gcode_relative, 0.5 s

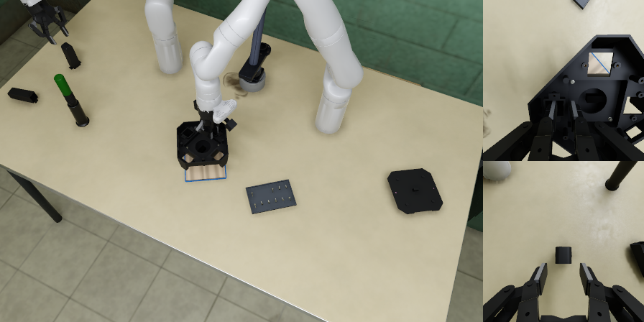R 218 -703 898, 9 42 -91, 98 -21 0, 50. L 348 15 890, 0 0 -100, 97 -24 0, 20. Camera 1017 433 1987, -47 -22 -85, -43 90 1

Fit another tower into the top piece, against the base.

T1 G91 G1 X2.6 Y12.9 Z-28.1 A0.0 B0.0 C0.0 S46.4
T2 G91 G1 X0.0 Y1.0 Z19.0 A0.0 B0.0 C0.0 S10.0
